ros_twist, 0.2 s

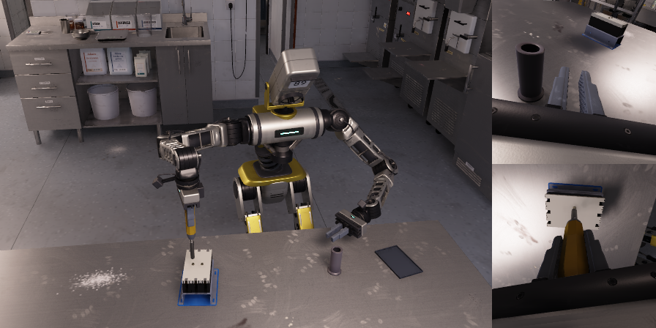R 486 -450 1037, 0 -1 -100, -100 -4 0, 28. L 458 44 848, 36 -92 -15, -93 -36 0, 15. Base. Camera 1625 -582 1864, -84 23 -49, 26 97 0

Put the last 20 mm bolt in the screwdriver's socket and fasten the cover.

right_twist: {linear: {x: -0.002, y: -0.004, z: -0.051}, angular: {x: 0.00, y: 0.00, z: 0.00}}
right_gripper: {position: 0.000}
left_twist: {linear: {x: 0.000, y: 0.000, z: 0.000}, angular: {x: 0.00, y: 0.00, z: 0.00}}
left_gripper: {position: 0.015}
cmd_vel: {linear: {x: 0.000, y: 0.000}, angular: {z: 0.00}}
